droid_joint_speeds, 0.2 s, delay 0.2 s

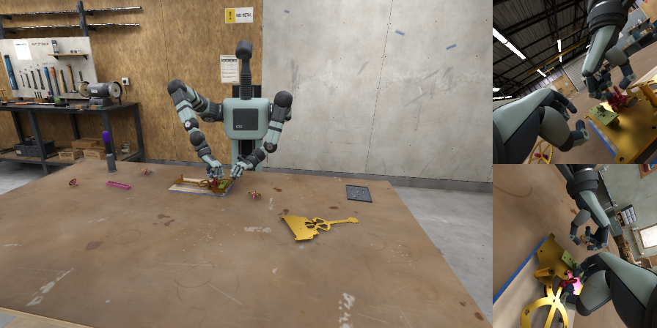R joints 129 26 23 106 1 -7 -77, 528 -130 43, 14 -8 -99, 45 89 -1, 8, tips 15 25 90, 15 54 92, 5 37 62, -8 34 55. L joints 115 -3 16 108 -36 57 -35, 544 -47 51, 44 -50 -75, -76 24 -60, 8, tips 15 -25 91, 15 -54 92, 5 -36 62, -8 -34 55. Torso joints 607. Base. Camera 1648 56 526, -94 -3 -34, -3 100 0

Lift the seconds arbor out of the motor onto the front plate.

[0.00, 0.00, 0.00, 0.00, 0.00, 0.00, 0.00, 1.00, 0.000, 0.000, 0.000, 0.002, -0.014, 0.001, 0.000, 0.000, 0.000, 0.000, 0.000, 0.000, 0.00, 0.00, 0.00, 0.00, 0.00, 0.00, 0.00, 0.89, 0.000, 0.000, 0.000, 0.000, 0.000, 0.000, 0.000, 0.000, 0.000, 0.000, 0.000, 0.000, 0.000, 0.000, 0.000, 0.00]
